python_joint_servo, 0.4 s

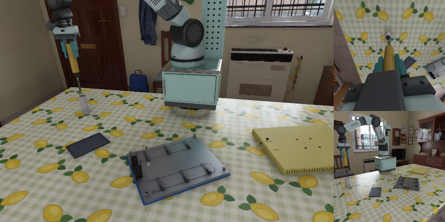R joints 44 40 -45 89 30 63 73, 153 -533 1063, 1 0 -100, -19 98 0, 32. Camera 1001 154 1282, -85 -25 -46, -26 96 -4
arm.servo_j([0.772, 0.696, -0.779, 1.562, 0.531, 1.101, 1.270])
arm.gripper.move(0.032)

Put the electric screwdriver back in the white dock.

arm.servo_j([0.817, 0.760, -0.754, 1.581, 0.580, 1.034, 1.260])
arm.gripper.move(0.000)
